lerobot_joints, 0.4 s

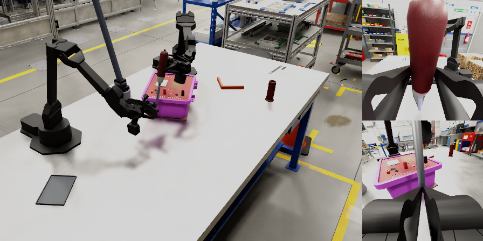R joints 22 10 127 93 62 48, 350 -157 129, -1 95 -31, 100 -1 -4, 1. L joints 51 29 73 96 45 77, 353 -111 283, -9 -99 -8, -100 9 -1, 34. Camera 1162 -1195 852, -47 72 -52, 83 56 3
{"right_j1.pos": 22.2, "right_j2.pos": 10.1, "right_j3.pos": 127.1, "right_j4.pos": 93.1, "right_j5.pos": 62.1, "right_j6.pos": 47.8, "right_grip.pos": 2, "left_j1.pos": 50.7, "left_j2.pos": 28.8, "left_j3.pos": 73.4, "left_j4.pos": 96.3, "left_j5.pos": 44.6, "left_j6.pos": 76.5, "left_grip.pos": 52}

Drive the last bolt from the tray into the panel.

{"right_j1.pos": 22.2, "right_j2.pos": 10.1, "right_j3.pos": 127.1, "right_j4.pos": 93.1, "right_j5.pos": 62.1, "right_j6.pos": 47.8, "right_grip.pos": 0, "left_j1.pos": 50.7, "left_j2.pos": 28.8, "left_j3.pos": 73.4, "left_j4.pos": 96.3, "left_j5.pos": 44.6, "left_j6.pos": 76.5, "left_grip.pos": 36}
